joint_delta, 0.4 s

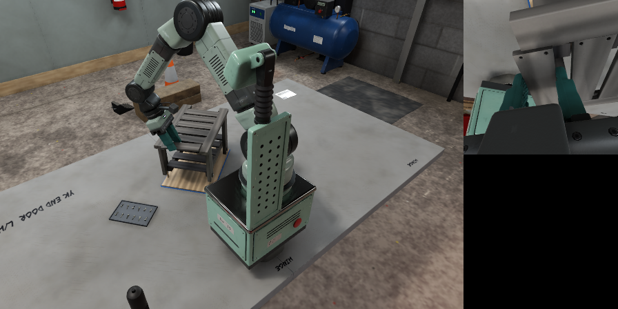R joints -6 37 18 107 -19 62 -4, 370 71 977, -32 -25 -92, 62 -78 -1, 37. Camera -491 473 1644, 63 -48 -61, -62 -79 -2

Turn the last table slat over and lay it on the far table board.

R502492501516496466503463
